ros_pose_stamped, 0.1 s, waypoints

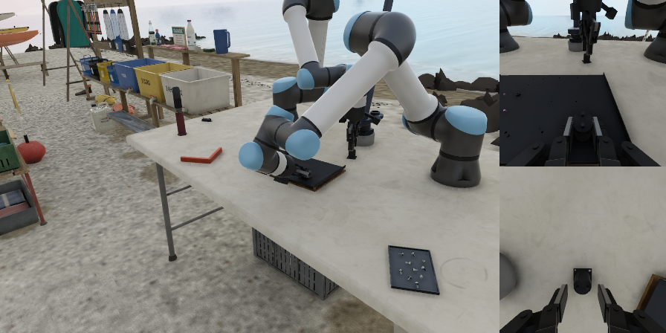R 159 72 62, 0 0 -100, 90 44 0, 43. L 459 97 47, -85 -12 -51, -14 99 0, 26. Camera 1263 898 590, -54 -73 -41, -79 61 -6
right_pose: {position: {x: 0.1592, y: 0.0719, z: 0.0617}, orientation: {x: 0.530, y: 0.848, z: -0.001, w: 0.001}}
right_gripper: {position: 0.0433}
left_pose: {position: {x: 0.4592, y: 0.0974, z: 0.0469}, orientation: {x: 0.062, y: -0.867, z: 0.034, w: 0.494}}
left_gripper: {position: 0.0258}

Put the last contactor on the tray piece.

right_pose: {position: {x: 0.1591, y: 0.0720, z: 0.0523}, orientation: {x: 0.530, y: 0.848, z: 0.001, w: 0.001}}
left_pose: {position: {x: 0.4586, y: 0.0974, z: 0.0446}, orientation: {x: 0.059, y: -0.868, z: 0.039, w: 0.491}}
left_gripper: {position: 0.0162}
